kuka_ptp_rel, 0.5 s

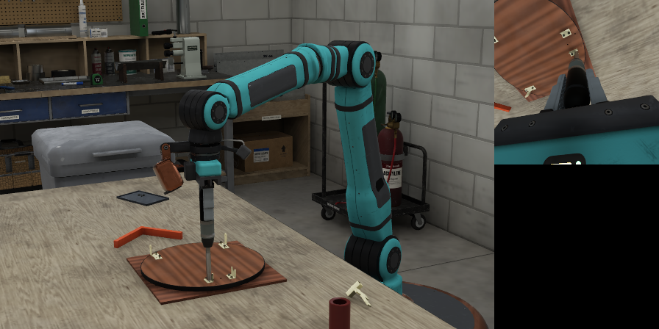R joints -25 10 91 1 80 35, 689 296 181, 1 1 -100, 17 99 1, 31. Camera 1220 1724 644, -39 -89 -23, -91 41 -2

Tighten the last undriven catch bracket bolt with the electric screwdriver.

PTP_REL {A1 0.10, A2 0.07, A3 0.33, A4 0.00, A5 -0.38, A6 -0.10}
GRIP(0.0)
